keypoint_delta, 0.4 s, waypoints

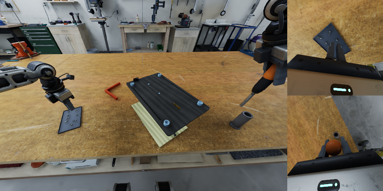R 419 164 268, 49 86 -11, -21 0 -98, 35. L -377 378 326, 0 100 0, 89 0 -46, 8. Base. Head -2 42. Camera 444, 0 67 74, 100 0 0

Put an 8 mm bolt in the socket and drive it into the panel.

R500499499497500492502500511 L508512490507500520493500480 B500500500 E500500
